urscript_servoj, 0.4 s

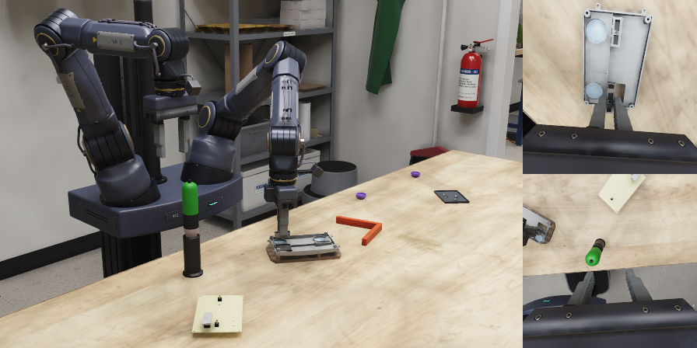R joints 28 12 40 87 -28 88 13, 430 -276 308, 0 0 -100, 0 -100 0, 51. L joints -15 56 16 81 -37 60 -78, 509 -6 68, -1 0 -100, 81 -59 -1, 12. Torso joints 455. Base. Camera 1499 -1109 644, -67 69 -28, 72 69 0
servoj([0.4916, 0.2177, 0.6955, 1.5201, -0.4888, 1.5330, 0.2335]) # right
rq_move(138) # right
servoj([-0.2619, 0.9745, 0.2827, 1.4113, -0.6451, 1.0395, -1.3532]) # left
rq_move(227) # left
set_torso([0.455])
set_base([0.000, 0.000, 0.0000])

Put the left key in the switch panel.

servoj([0.4917, 0.2183, 0.6952, 1.5185, -0.4891, 1.5339, 0.2327]) # right
servoj([-0.2584, 0.9927, 0.2760, 1.4116, -0.6531, 1.0201, -1.3504]) # left
rq_move(254) # left
